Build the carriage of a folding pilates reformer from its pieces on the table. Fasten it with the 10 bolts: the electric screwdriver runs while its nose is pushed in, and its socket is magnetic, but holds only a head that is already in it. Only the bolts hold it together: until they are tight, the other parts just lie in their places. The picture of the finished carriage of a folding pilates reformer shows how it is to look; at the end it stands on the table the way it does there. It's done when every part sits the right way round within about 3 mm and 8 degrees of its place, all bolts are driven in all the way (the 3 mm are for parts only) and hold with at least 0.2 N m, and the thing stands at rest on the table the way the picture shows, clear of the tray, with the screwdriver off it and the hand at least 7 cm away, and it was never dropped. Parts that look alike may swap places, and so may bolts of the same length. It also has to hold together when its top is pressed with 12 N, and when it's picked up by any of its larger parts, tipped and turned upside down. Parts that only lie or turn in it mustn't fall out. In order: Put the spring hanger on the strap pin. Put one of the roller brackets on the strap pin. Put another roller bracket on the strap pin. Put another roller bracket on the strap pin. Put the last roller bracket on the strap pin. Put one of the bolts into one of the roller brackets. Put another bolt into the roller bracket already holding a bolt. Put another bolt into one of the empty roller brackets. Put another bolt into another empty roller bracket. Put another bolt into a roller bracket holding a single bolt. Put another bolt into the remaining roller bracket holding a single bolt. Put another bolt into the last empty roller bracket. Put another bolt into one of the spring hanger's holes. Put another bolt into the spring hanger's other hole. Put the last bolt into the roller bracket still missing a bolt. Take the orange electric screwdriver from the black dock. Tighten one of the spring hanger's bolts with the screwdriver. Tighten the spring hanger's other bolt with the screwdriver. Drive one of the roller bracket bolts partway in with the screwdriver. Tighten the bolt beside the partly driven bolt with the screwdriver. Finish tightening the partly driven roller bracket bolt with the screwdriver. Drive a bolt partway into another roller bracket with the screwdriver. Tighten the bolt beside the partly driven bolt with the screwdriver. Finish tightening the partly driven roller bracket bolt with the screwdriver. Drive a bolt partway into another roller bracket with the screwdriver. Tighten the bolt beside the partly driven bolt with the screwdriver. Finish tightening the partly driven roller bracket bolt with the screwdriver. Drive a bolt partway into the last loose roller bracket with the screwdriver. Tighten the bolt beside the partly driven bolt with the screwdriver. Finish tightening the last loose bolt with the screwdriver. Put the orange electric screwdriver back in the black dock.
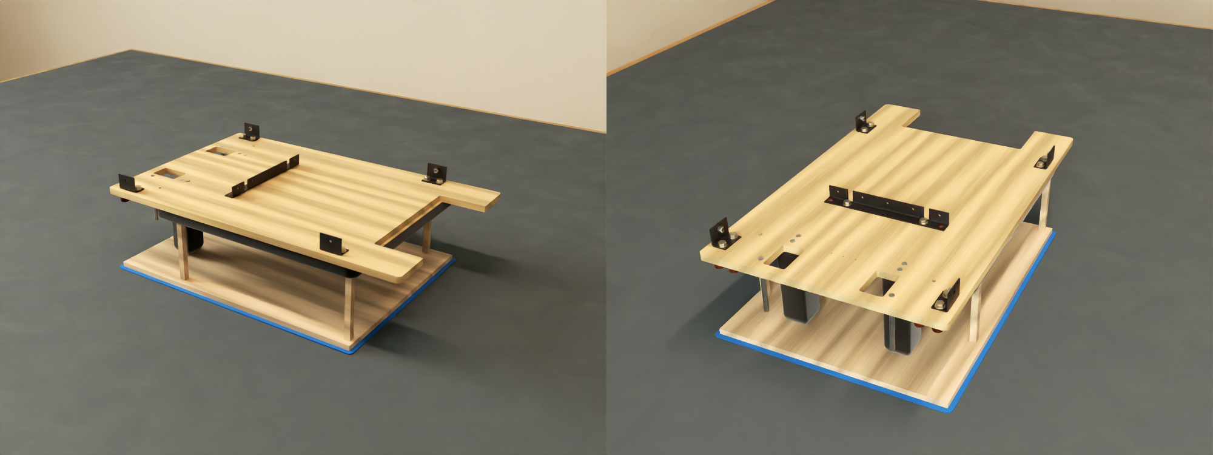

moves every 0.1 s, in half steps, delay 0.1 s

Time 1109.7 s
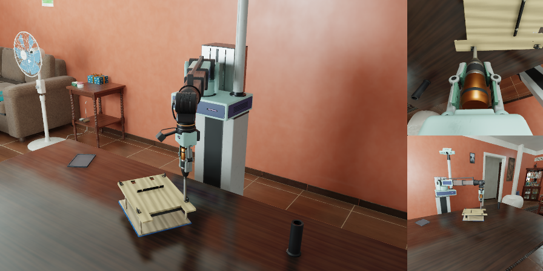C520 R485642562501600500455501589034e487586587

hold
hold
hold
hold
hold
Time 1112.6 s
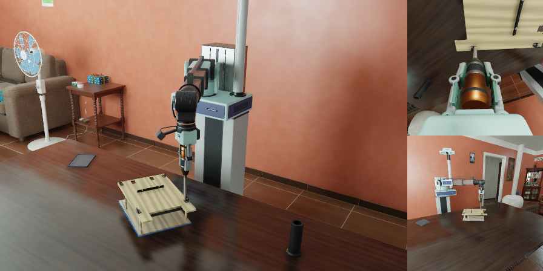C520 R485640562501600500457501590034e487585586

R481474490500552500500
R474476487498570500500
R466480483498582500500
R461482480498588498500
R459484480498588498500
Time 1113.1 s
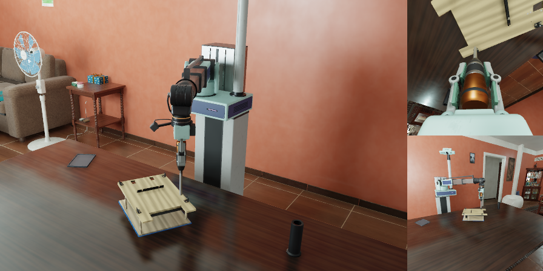C520 R479635559501600498503501600034e482579584

R459486480498586498500
R461488480498586500500
R459488480500588500500
R457488478500592498500
R455488477498594498500
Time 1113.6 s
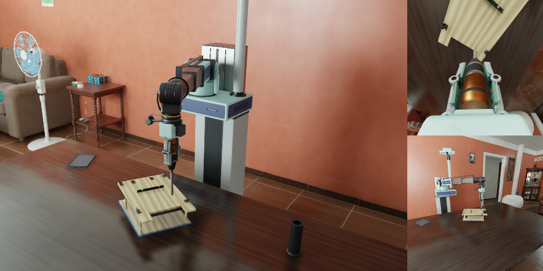C520 R472633555501600497555502584034e476578581

R456488475498594498500
R455490477498596498500
R453490477498596498500
R455492479498594498500
R459490480500590498500
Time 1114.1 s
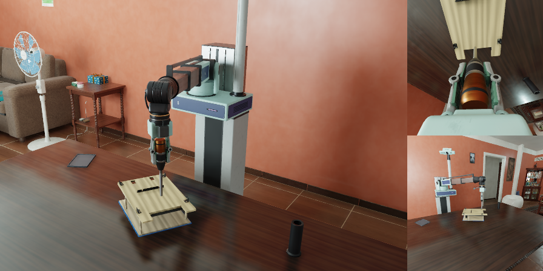C520 R463631550500600496596501526034e467576576

R461492482500588498500
R461492482501588496500
R461494480499588496500
R459496478499590496500
R459498478499592496500
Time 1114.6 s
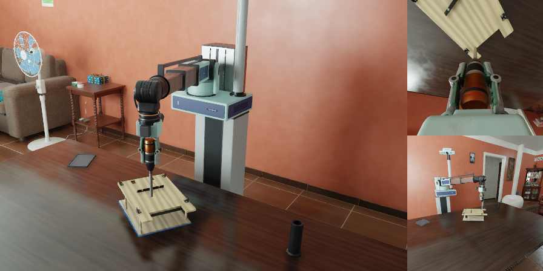C520 R456630546500600496596499472034e461575572

R461500480499590496500
R465502483501586496500
R470502486500578498500
R474504487500570498500
R481504492500554498500
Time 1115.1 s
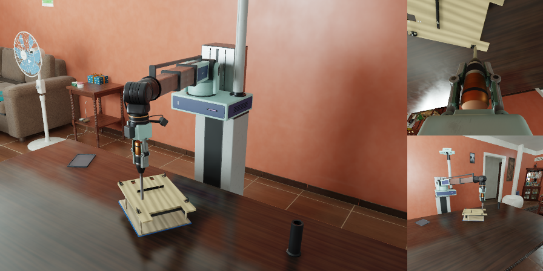C520 R448630542500600496560497420034e453575568

R487504495498538498500
R494502499498522498500
hold
R498498500500504500500
hold
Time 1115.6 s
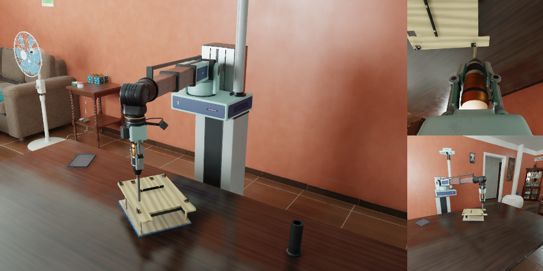C520 R447631541500600495545496411034e452576568

hold
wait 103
R502502502
R504512503
R506522501
R506532501
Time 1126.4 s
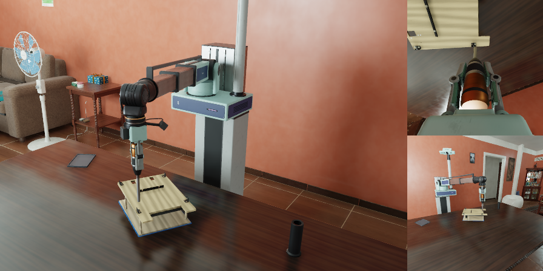C520 R447632541500600496545496411034e452578568

R504536499
R502532500
R502526500
R500518500
R500510500
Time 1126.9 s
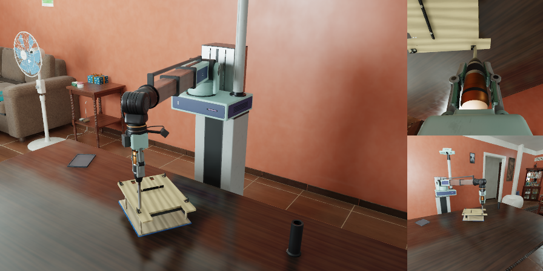C520 R447639541500600496545496411034e452583568

hold
hold
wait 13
R498500500502500500500
hold
hold
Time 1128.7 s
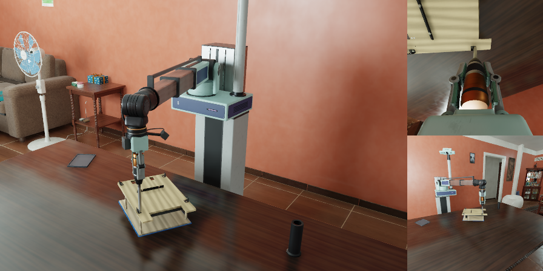C520 R447640541500600496545496411034e452584567

R500498500
hold
hold
hold
hold
R500498500
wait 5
R500498498502500500500
hold
hold
hold
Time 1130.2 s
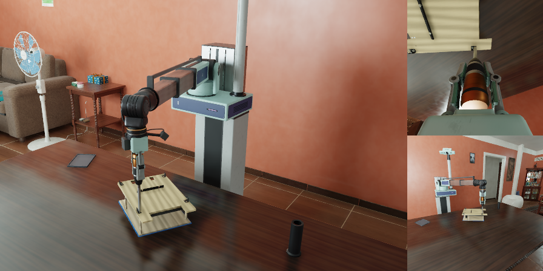C520 R447640540500600497545498411034e452584566

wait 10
R500498502498500500500
hold
hold
hold
hold
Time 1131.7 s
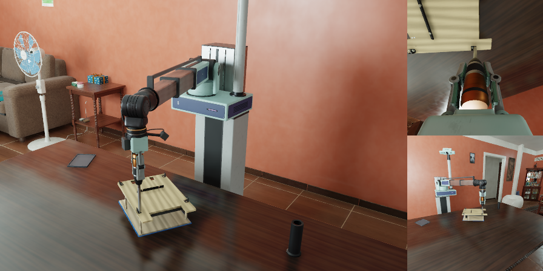C520 R447640541500600497545497411034e452584567

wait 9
R500500500
R500504500
R500508498502500500500
R501510496
hold
R500510498
